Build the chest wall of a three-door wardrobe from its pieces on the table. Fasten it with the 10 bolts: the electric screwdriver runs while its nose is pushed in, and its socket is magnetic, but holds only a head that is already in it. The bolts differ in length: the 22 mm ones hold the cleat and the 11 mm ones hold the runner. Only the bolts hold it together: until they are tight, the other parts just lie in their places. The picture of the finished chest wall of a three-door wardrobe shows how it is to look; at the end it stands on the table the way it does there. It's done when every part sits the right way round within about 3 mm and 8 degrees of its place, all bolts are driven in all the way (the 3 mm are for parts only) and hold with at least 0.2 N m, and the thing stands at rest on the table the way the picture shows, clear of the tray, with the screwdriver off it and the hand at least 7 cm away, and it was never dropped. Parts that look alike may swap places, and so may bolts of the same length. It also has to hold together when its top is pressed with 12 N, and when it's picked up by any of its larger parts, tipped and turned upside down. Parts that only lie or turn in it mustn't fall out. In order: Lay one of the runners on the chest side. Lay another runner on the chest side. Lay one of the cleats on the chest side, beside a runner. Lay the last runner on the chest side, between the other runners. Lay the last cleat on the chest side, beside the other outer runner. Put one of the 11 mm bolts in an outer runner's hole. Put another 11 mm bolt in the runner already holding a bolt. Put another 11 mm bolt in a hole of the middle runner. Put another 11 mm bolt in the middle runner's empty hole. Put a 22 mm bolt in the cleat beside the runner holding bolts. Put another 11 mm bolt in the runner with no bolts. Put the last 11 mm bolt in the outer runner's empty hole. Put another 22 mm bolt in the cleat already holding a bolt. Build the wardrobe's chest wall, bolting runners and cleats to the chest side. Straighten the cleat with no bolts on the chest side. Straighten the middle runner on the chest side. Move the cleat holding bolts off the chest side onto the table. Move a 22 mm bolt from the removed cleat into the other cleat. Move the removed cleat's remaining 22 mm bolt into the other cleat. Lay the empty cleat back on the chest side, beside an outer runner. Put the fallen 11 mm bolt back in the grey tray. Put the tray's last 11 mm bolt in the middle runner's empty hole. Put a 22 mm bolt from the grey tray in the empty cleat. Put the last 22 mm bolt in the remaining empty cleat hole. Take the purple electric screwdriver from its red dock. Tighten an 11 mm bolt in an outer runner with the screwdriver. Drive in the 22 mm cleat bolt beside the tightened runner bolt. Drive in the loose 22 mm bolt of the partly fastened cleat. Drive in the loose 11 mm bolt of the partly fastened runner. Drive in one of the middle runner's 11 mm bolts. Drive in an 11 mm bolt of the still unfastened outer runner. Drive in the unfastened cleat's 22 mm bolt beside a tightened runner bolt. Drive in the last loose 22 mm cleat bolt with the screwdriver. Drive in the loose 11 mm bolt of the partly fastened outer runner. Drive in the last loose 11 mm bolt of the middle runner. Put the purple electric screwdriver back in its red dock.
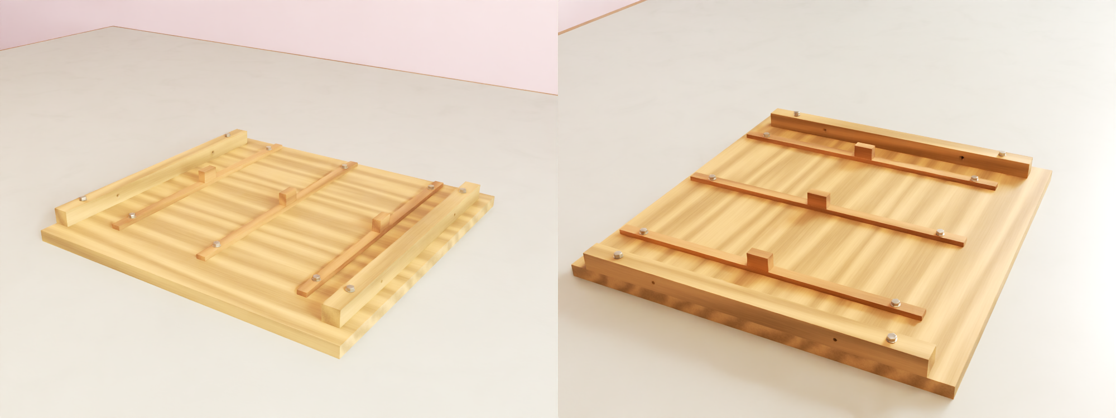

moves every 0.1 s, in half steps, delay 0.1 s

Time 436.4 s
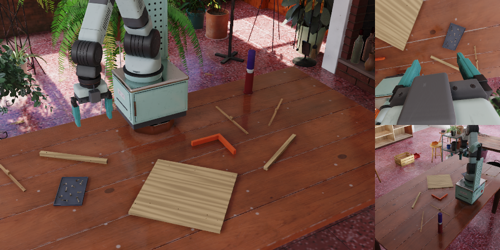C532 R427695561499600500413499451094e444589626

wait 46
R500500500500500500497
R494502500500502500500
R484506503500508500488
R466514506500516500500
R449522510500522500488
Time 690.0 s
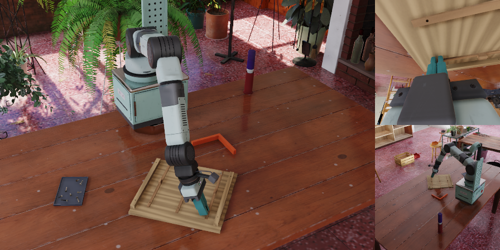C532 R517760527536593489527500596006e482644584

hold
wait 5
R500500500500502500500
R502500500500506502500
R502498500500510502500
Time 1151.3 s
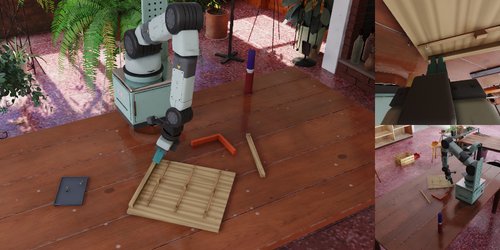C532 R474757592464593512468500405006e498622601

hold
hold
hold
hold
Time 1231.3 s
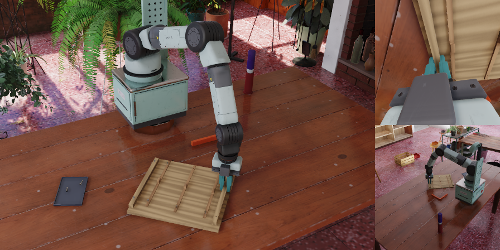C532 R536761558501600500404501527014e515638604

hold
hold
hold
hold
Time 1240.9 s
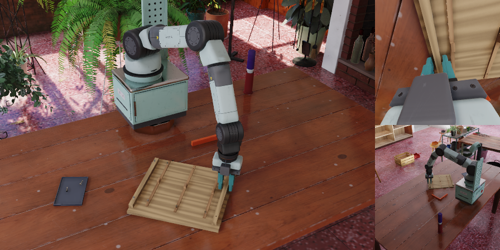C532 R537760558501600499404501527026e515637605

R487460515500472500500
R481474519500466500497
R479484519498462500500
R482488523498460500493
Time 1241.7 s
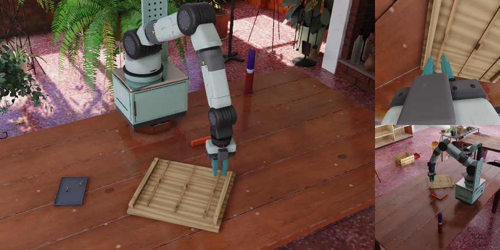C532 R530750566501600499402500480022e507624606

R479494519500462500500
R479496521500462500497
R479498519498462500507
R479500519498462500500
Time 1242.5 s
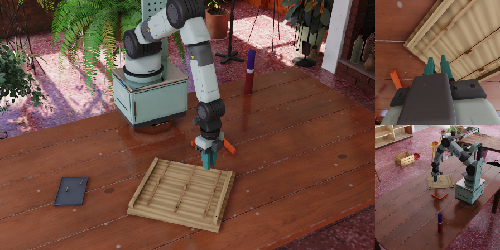C532 R522749574502600498428500431019e499617605

R479498519500462500500
R481498521500462500500
R484500523500462500500
R483502521500460498500
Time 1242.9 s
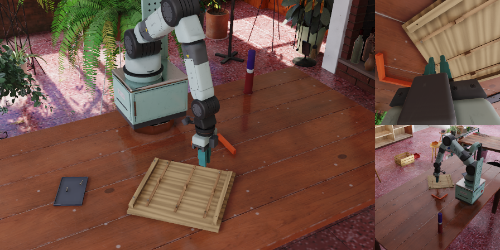C532 R518748578502600499450500413016e495615605

R481504521500460498500
R479502521500460500503
R479504519500462500500
R481504517500462500500
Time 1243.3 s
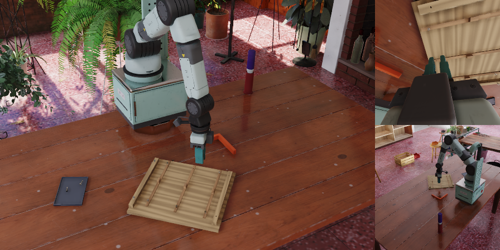C532 R514749583503600499477500403016e491614604

R481506519500462500495
R481504519500460498500
R479504519500462498500
R479504519500462500500
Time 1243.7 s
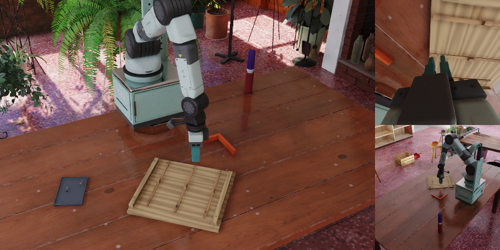C532 R510750587504600500505500400014e488613603

R481504521500462500500
R481504519500462500500
R481504519500460500500
R481504519500460500500
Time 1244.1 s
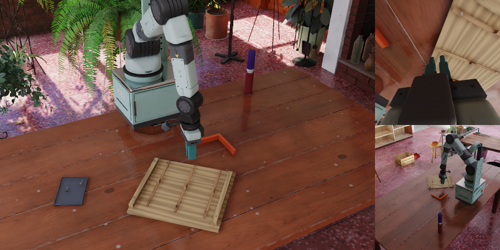C532 R506751591504600501533500405014e486613602

R481504519502462500500
R481506519502462498503
R481508521500462498500
R479508521500460500496
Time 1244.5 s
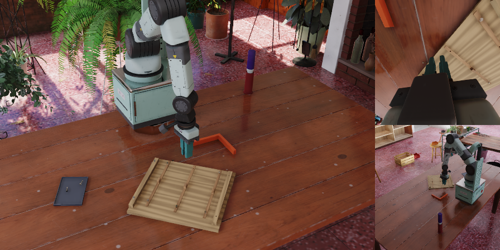C532 R502752595504600503558500419017e485613601

R479506521500462500500
R479506521502462500500
R481506521502462500500
R481506519500462500500
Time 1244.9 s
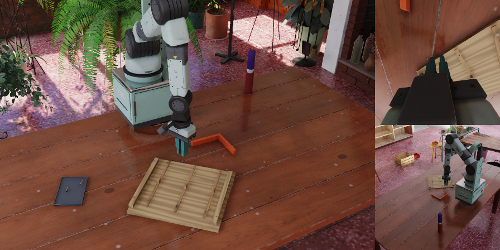C532 R498753599504600504579500438013e486613602

R479508519500460500500
R479508519500462500500
R481508519500462500500
R485506519502462500500
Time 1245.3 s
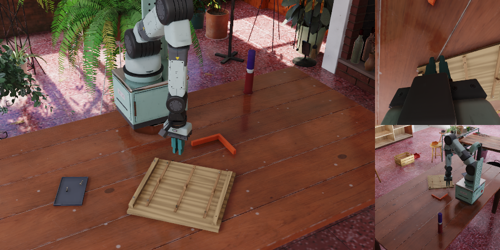C532 R494755604502600506593500463013e492614603

R485506517502464500500
R485506517500468500500
R489504513500476500500
R492502507500486500500
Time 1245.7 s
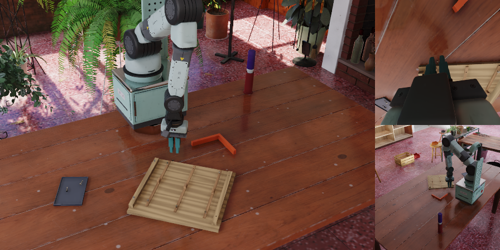C532 R490756608501600507599500489013e499616606

R494502502500494500500
R498502502
hold
hold
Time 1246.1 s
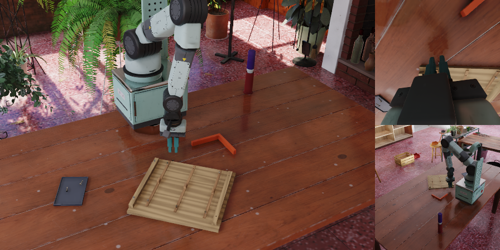C532 R489756609501600507600500495013e502617607

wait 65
R500500498
R500504496
R499510492
R497520486
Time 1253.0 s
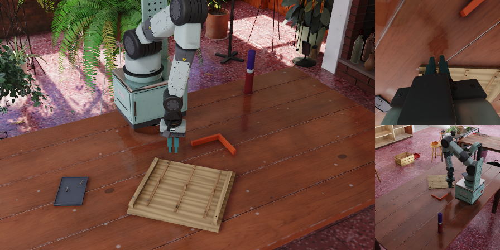C532 R489757608500600507600500495013e502617607

R497524484
R497520488
R500514494
R502508498
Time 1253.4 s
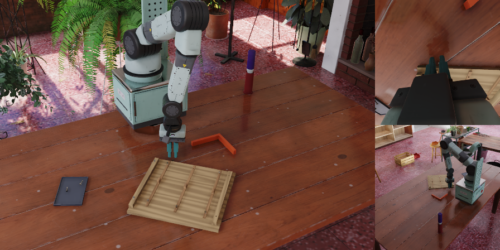C532 R489761606500600507600500495013e503622604

hold
hold
hold
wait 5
R500502500
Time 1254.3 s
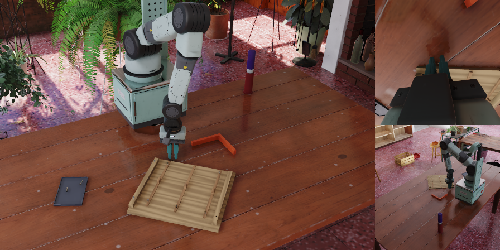C532 R489762606500600507600500495013e504623604

hold
R500504500
hold
R500502500
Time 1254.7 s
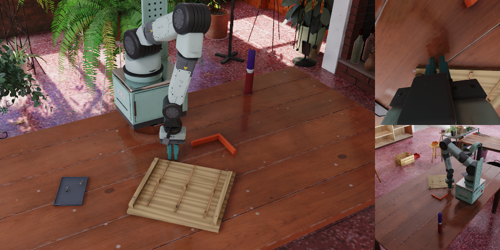C532 R489763606500600507600500495013e504624604

R500502500
R500504500
hold
R500502500
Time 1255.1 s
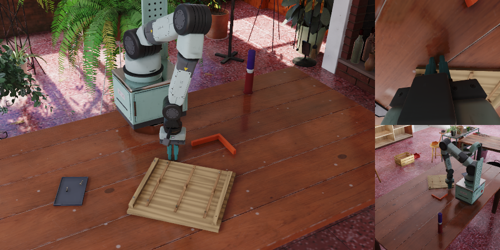C532 R489763606500600507600500495013e505624604

R500502500
R500504500
R500504500
hold
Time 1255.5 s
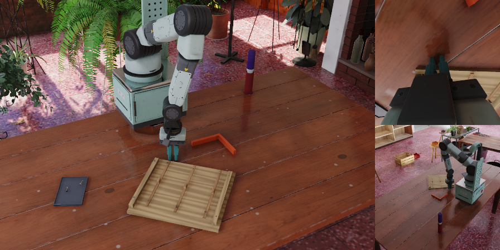C532 R489764606500600507600500495013e505625604

R500502500
R500504500
hold
R500502500
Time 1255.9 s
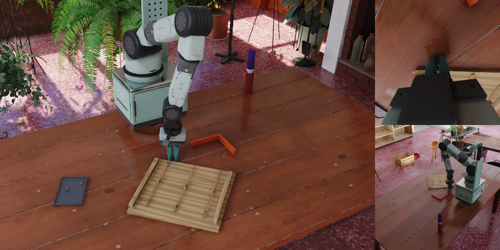C532 R489764606500600507600500495013e506626604

R500502500
R500502500
R500502500
R500504500
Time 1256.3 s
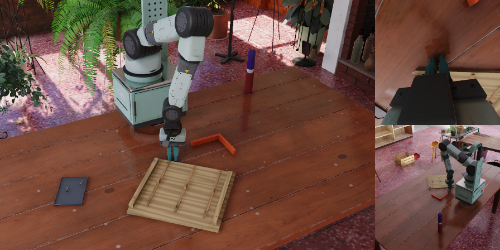C532 R489765606500600507600500495013e506626604

hold
hold
hold
hold
R500502500
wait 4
R500504500
hold
R500502500
hold
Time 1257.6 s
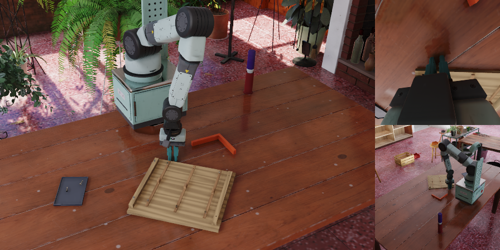C532 R489765606500600507600500495013e507627604

hold
hold
hold
hold
R500504500
hold
R500502500
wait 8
R500500500
R500500500500500500487
hold
hold
hold
